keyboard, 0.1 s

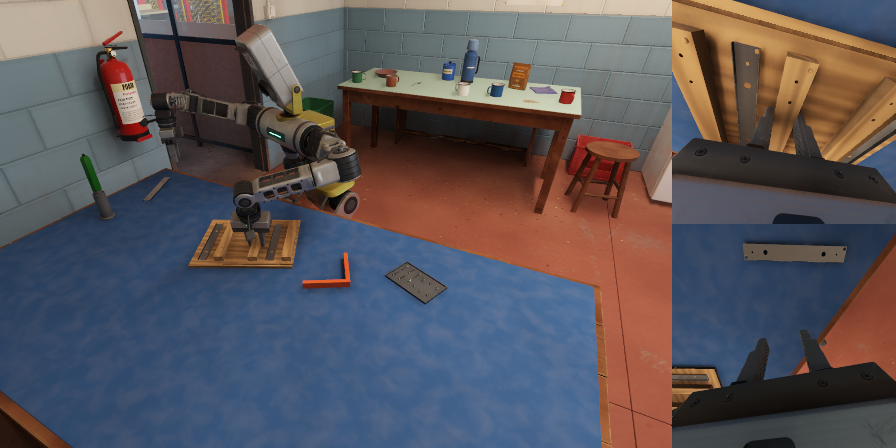R -617 582 1363, 0 100 -1, -21 1 98, 45. L -256 708 978, 0 96 26, -100 -1 3, 27. Base. Camera 734, 0 55 84, 100 1 0

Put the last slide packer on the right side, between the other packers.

L> a2 w1 x27
